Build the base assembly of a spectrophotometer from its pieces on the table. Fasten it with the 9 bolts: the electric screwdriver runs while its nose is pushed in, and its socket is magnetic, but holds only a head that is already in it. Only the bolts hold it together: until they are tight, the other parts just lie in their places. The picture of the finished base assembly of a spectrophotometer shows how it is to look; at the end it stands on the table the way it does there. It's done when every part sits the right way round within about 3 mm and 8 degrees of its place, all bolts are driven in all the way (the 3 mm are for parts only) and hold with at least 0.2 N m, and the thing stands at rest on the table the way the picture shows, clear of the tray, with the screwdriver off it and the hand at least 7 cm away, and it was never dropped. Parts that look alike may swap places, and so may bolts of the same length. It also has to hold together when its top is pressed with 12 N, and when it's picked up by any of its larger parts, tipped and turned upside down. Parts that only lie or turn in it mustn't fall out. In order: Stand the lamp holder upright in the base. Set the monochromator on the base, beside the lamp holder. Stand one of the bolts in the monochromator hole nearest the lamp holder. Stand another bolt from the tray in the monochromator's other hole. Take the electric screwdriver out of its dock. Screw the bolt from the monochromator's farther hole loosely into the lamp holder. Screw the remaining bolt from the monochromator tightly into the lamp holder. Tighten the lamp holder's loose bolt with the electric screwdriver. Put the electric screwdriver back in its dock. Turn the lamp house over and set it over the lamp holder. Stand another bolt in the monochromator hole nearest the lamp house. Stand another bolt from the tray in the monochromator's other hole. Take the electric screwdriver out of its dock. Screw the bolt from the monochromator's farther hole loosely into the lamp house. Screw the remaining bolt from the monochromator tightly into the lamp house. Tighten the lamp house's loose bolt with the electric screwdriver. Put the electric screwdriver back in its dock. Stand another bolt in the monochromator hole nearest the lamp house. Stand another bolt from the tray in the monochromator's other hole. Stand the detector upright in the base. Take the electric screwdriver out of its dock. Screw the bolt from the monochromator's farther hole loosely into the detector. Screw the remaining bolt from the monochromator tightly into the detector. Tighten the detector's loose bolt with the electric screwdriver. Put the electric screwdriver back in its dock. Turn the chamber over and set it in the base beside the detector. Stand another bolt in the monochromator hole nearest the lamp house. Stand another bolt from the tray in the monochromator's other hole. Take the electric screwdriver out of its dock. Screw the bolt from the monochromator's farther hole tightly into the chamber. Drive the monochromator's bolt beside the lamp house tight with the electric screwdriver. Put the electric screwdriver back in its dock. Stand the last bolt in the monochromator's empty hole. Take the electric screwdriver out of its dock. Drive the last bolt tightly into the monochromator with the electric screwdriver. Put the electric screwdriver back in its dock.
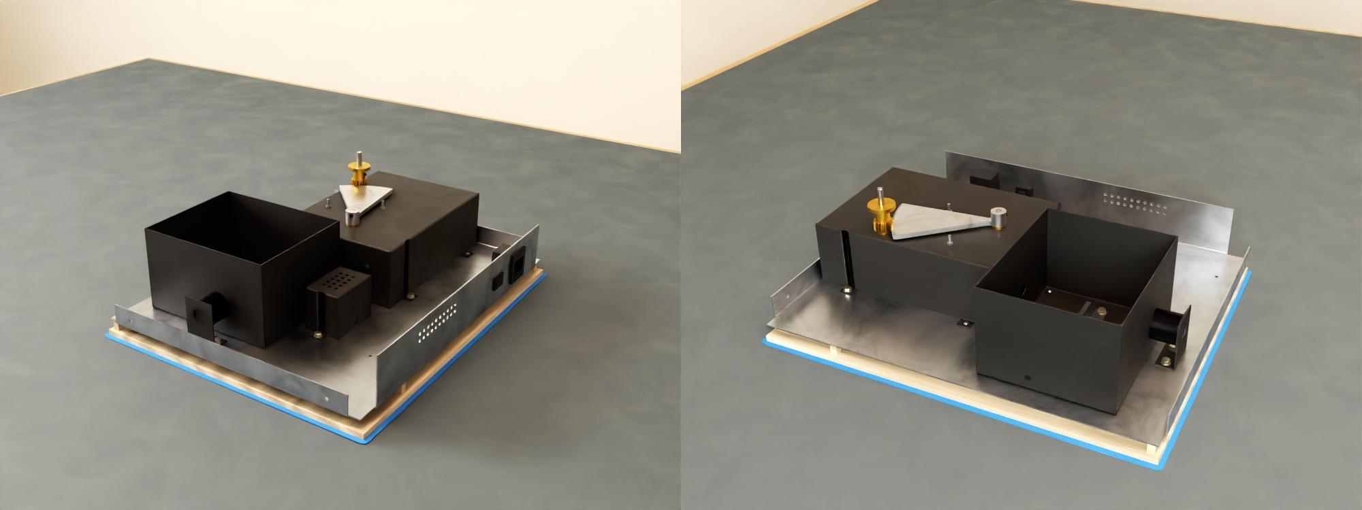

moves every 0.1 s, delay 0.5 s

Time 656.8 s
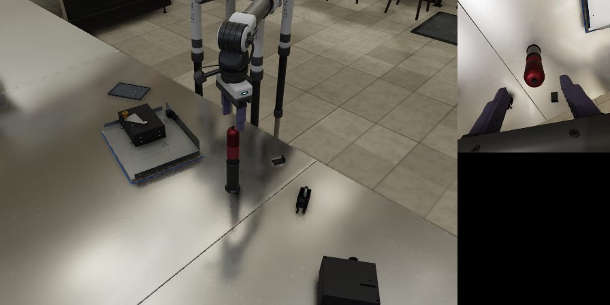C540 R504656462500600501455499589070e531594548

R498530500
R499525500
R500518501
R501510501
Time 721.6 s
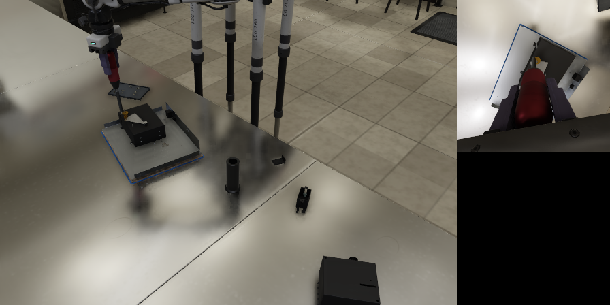C540 R409653529500600501532499595036e498592535

R531518480500493499500
R528522481500494500500
R525525484500494500500
R521523487499495500500
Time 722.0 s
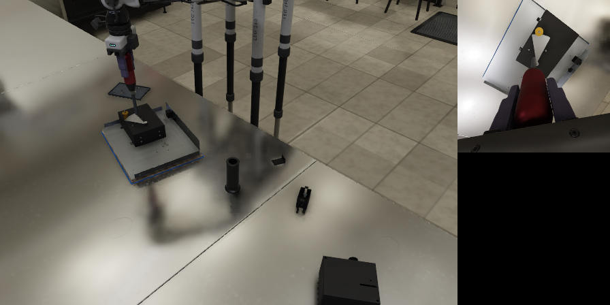C540 R425652519501600501520499598036e511591539

R514516492499496500500
R509508496
hold
hold
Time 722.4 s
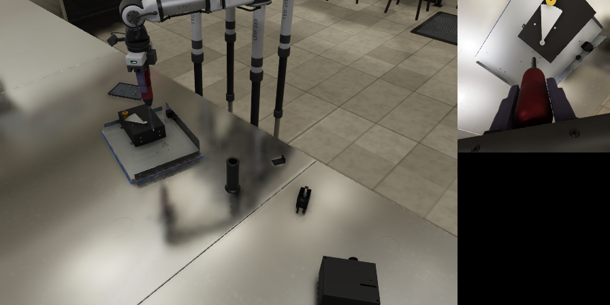C540 R437659511501600502511498599036e521595542

R500499500
hold
hold
hold
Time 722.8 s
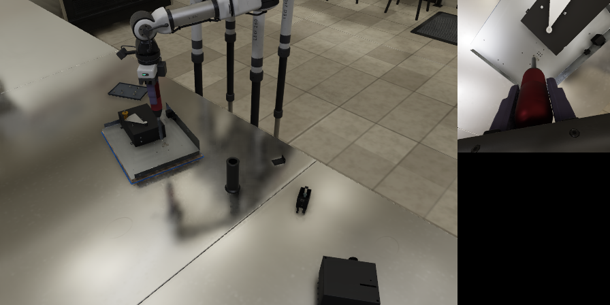C540 R444667507501600501505499600036e525599544

hold
hold
hold
hold
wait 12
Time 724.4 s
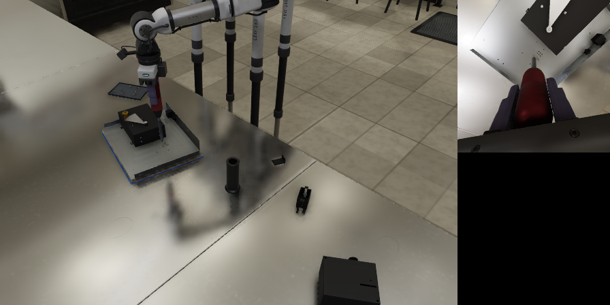C540 R444667507501600501506499600036e525599544

hold
hold
hold
hold
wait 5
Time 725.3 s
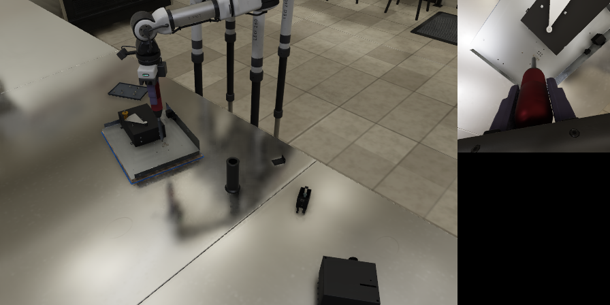C540 R444667507501600501506499600036e525599544

hold
hold
hold
hold
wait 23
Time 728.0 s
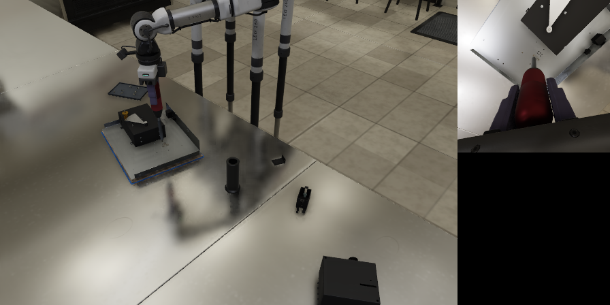C540 R444667507501600501506499600036e525599544

hold
hold
hold
hold
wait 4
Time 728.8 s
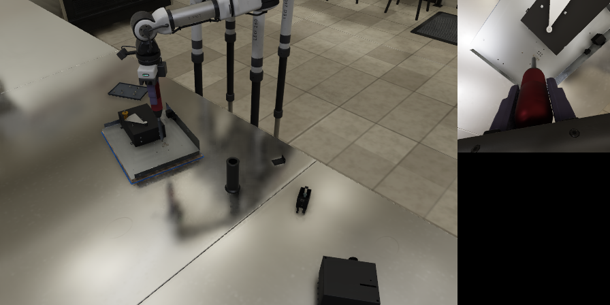C540 R444667507501600501506499600036e525599544

hold
hold
hold
hold
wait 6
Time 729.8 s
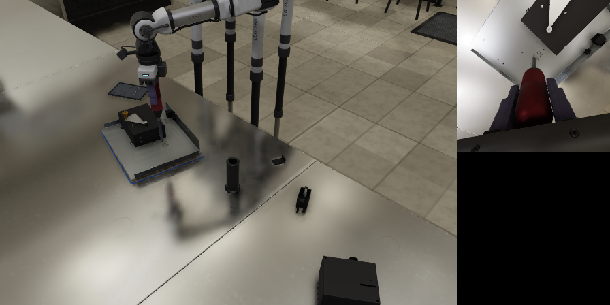C540 R444667507501600501506499600036e525599544

hold
hold
hold
hold
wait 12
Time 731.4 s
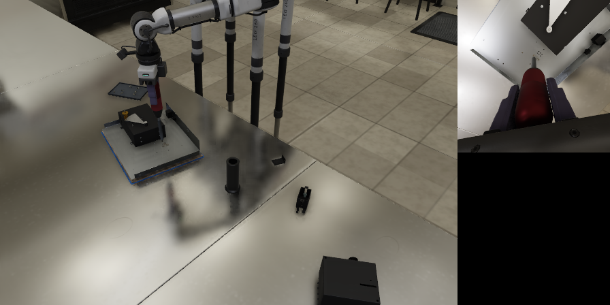C540 R444667507501600501506499600036e525599544

hold
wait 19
R498498500
R497498499501500500500
R496498498
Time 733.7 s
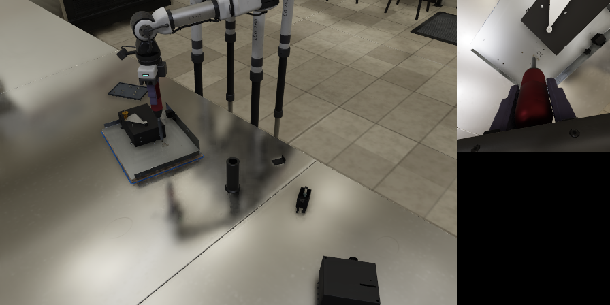C540 R444667507501600501506499600036e525599544

R496498498
R497498498
hold
hold
R500499500
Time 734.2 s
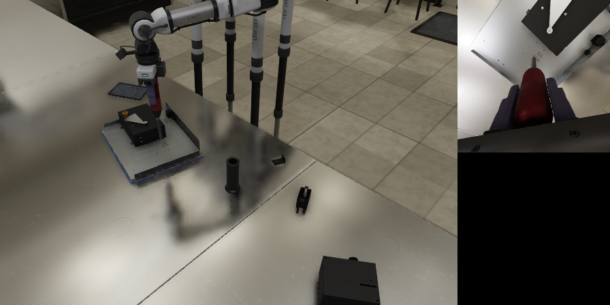C540 R443667507501600502505498600036e525599544

hold
hold
hold
hold
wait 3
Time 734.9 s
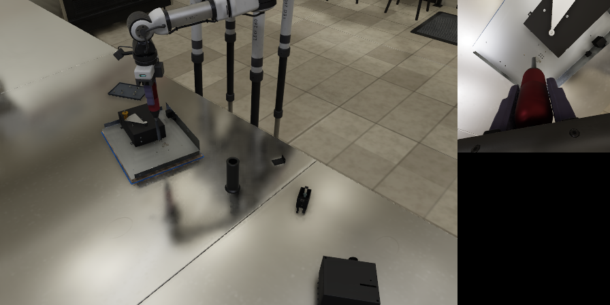C540 R442667506501600502506498600036e523599543

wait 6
R500501500
R500503500
R500506500e500509500
R500508501
R500508500e500511500
R500507500
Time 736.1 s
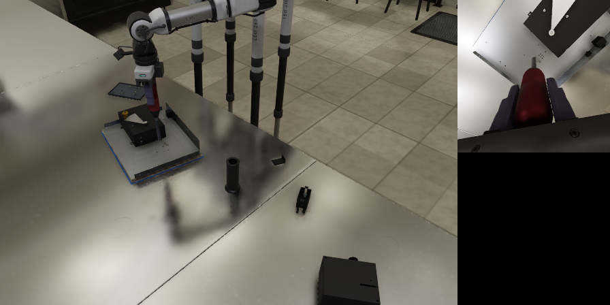C540 R442667506501600502506498600036e523599543

R500508500
R500506500e499507500
R500504500
R500498500
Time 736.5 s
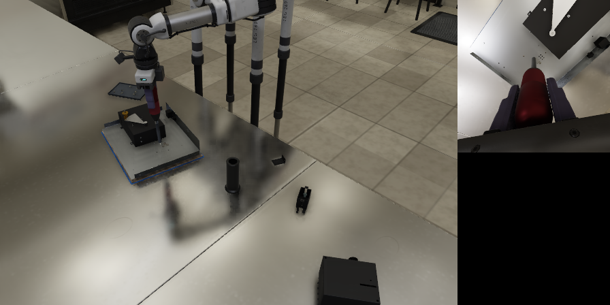C540 R442670506501600502506498600036e523602543

hold
hold
hold
hold
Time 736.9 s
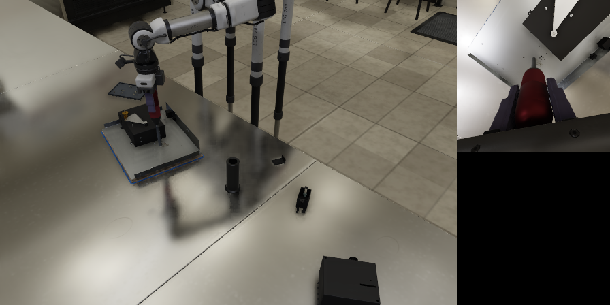C540 R442674506501600502506498600036e523605542

hold
hold
hold
hold
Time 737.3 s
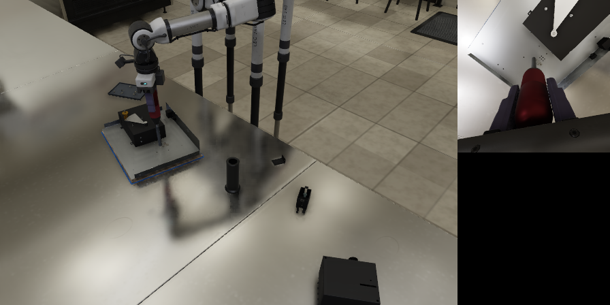C540 R442673506501600502506498600036e523606543

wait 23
R500497500
R500495500
R500495500
hold
hold
hold
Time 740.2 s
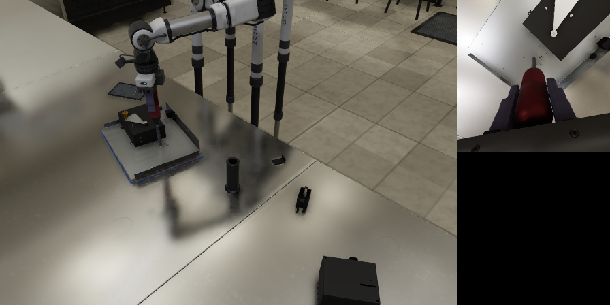C540 R442673506501600502506498600036e523606543

hold
hold
hold
hold
hold
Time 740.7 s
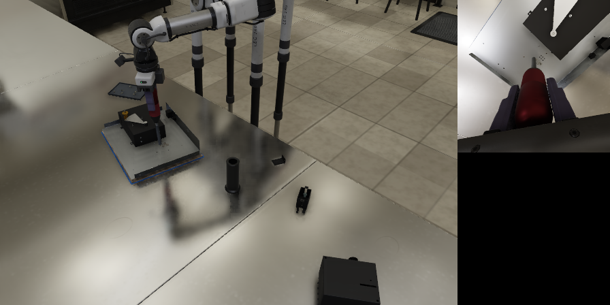C540 R442672506501600502506498600036e523605543

hold
hold
hold
hold
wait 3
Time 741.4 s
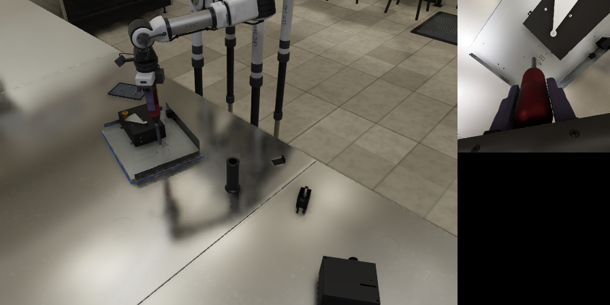C540 R442672506501600502506498600036e523605543

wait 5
R501499501
R502499501
R503498502
R503498503
R503499503499500500500
R503499502
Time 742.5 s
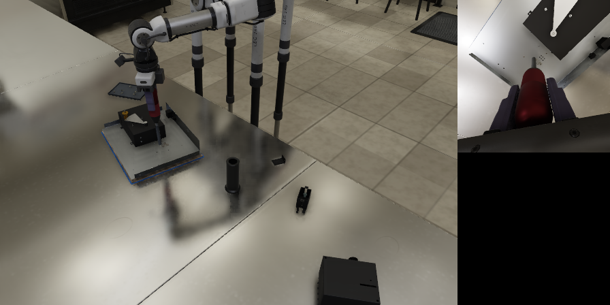C540 R442672506501600502506498600036e523605543

hold
hold
hold
hold
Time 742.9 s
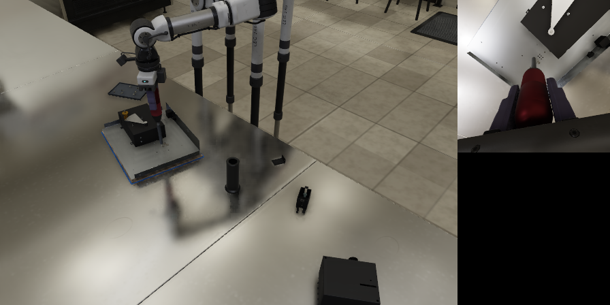C540 R443672507501600501506498600036e524605543

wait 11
R500501501
R500503501
R500505500e500507500
R500499500e500500500
hold
hold
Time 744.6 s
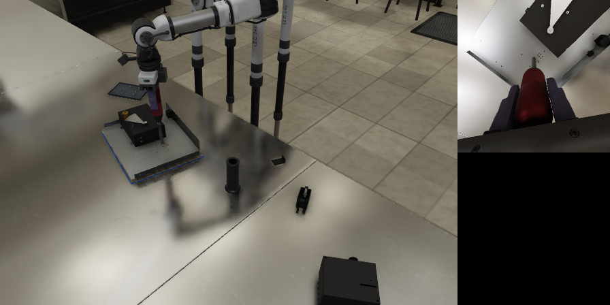C540 R444672507501600501506499600036e525605544

hold
hold
hold
hold
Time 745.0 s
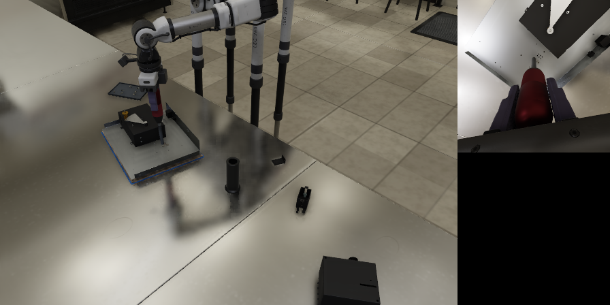C540 R444673508501600501506499600036e525606544

hold
hold
hold
hold
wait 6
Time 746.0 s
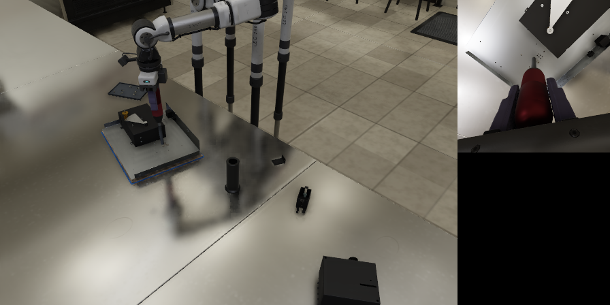C540 R444673508501600501506499600036e525605544

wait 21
R501498500
hold
R500498500
R499498500
hold
R499499500
R500499499
hold
R501499500
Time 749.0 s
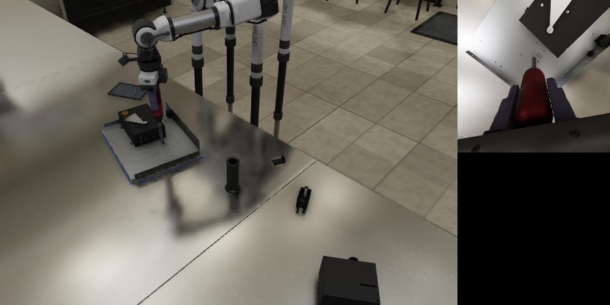C540 R444673507501600501506499600036e525605544

hold
R500499501
hold
R500499501
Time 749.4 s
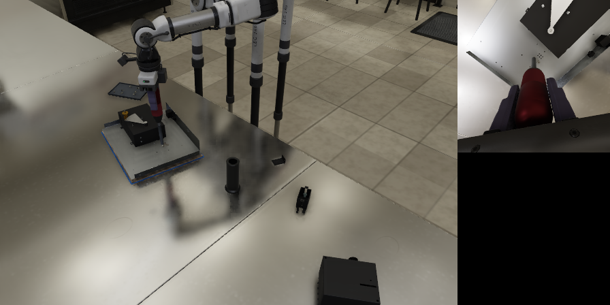C540 R444672507501600501506499600036e525605544

hold
R500499500
R500499499
hold
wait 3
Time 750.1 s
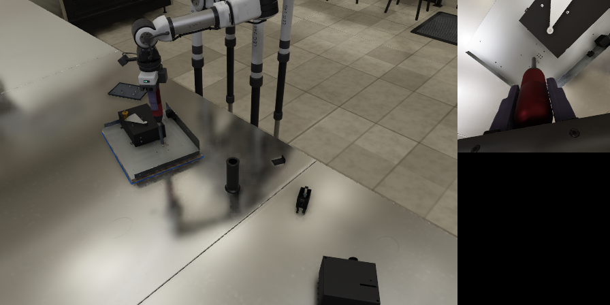C540 R444673508501600501506499600036e525605544

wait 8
R500500500
R500501500
R500499500
hold
hold
hold
hold
hold
hold
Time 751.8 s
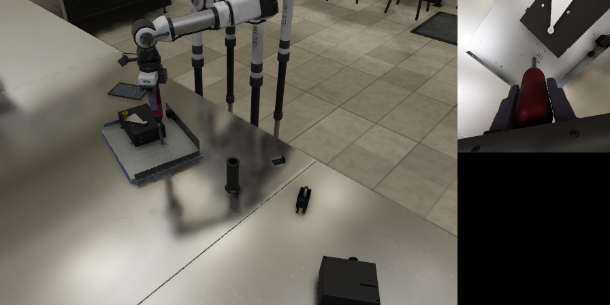C540 R444673507501600501506499600036e525605544

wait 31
R500499501
hold
R500499500
hold
R500499499
hold
R501499500
R501499501
hold
R500499501
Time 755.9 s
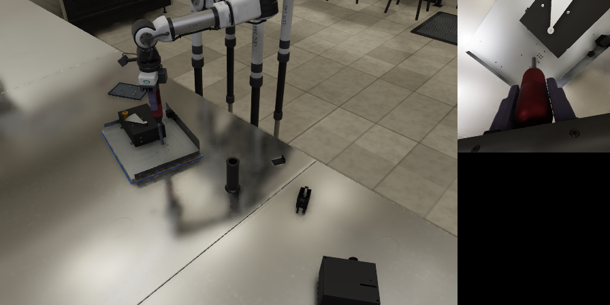C540 R444673507501600501506499600036e525605544

R499499500
R499499500
hold
R500499499
